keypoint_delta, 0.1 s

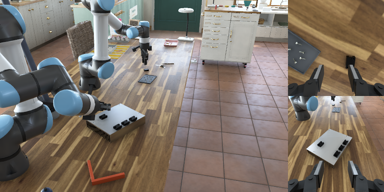R -175 511 909, 18 51 84, 98 0 -21, 44. L 4 682 1921, 1 100 0, -27 0 96, 45. Camera 781, 0 46 89, 100 0 0

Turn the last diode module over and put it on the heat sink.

R498500501504501499504499497 L511506537502500500499500499
